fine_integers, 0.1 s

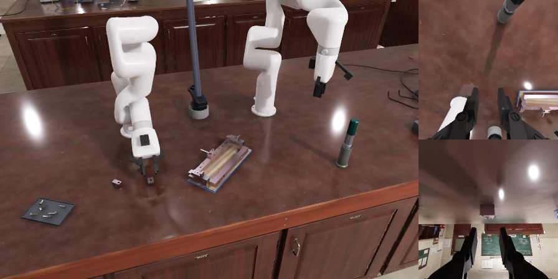R 426 -302 60, 77 -2 -64, 3 100 0, 36. L 390 395 270, 0 0 -100, 65 -76 0, 30. Camera 1365 -339 839, -78 23 -58, 28 96 0
42640,-30187,5998,308,22690,-82,3558,39010,39450,26956,-29435,-10881,-24,3033

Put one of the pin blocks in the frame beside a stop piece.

42734,-30227,5198,306,22688,-86,3557,39005,39454,26959,-29433,-10886,-23,3033
